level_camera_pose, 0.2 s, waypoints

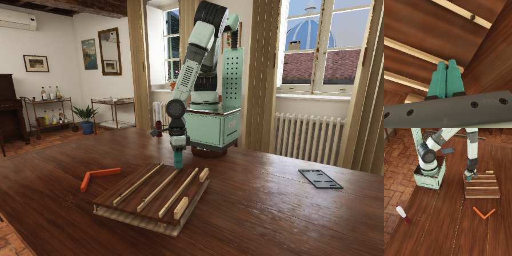R -57 336 751, 0 100 -1, -23 1 97, 6. Camera 406, 0 24 97, 100 1 0
R486584438500600499477501597006

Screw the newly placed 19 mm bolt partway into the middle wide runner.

R486584438500600499476501597021
